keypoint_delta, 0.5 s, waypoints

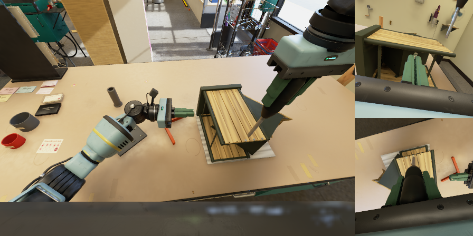R 218 209 215, -1 100 1, -99 -1 -12, 36. L 51 395 333, 100 0 -1, -1 0 -100, 2. Base. Head 0 52. Camera 568, 0 79 62, 100 0 0

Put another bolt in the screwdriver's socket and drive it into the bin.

R390482587490499499510499501 L500501500499500505499500496 B500500500
